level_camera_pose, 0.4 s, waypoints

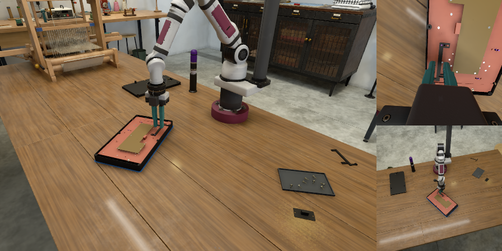R -112 489 817, 0 100 0, -95 0 30, 15. Camera 538, 1 52 86, 100 -1 0
R472622454500600500405500530015

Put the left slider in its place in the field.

R472620453500600500405500531015
